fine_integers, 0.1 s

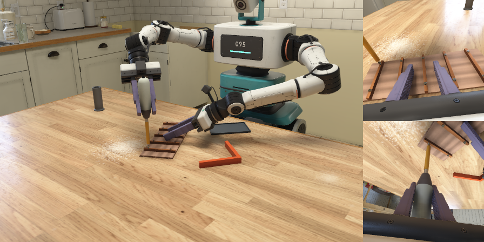R 725 18 914, 43 57 -70, -79 61 0, 35. L 592 -12 784, 41 -78 -47, -89 -46 0, 48. Base. Camera 1455 799 1275, -71 -62 -35, -65 76 -3
72501,1841,91355,-10596,21442,4460,3527,59194,-1165,78352,19783,-12049,11900,4817,0,0,0

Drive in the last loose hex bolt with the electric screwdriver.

72503,1841,91056,-10595,21452,4468,0,58983,-1006,76989,20011,-12256,11600,4818,5,0,0
